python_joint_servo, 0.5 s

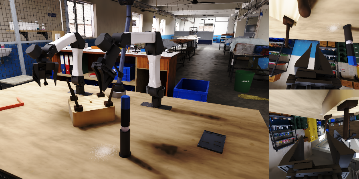R joints -3 -7 117 22 38 -41, 431 -202 937, 49 77 -41, -86 50 -9, 74. L joints 22 6 85 51 94 5, 439 152 962, 59 -17 -79, 28 96 0, 15. Camera 1135 604 1220, -88 -37 -30, -39 92 2
right.servo_j([-0.051, -0.118, 2.049, 0.380, 0.660, -0.723])
right.gripper.move(0.074)
left.servo_j([0.392, 0.101, 1.492, 0.892, 1.641, 0.090])
left.gripper.move(0.015)

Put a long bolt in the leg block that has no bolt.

left.servo_j([0.123, 0.146, 1.448, 1.012, 1.617, 0.117])
left.gripper.move(0.016)
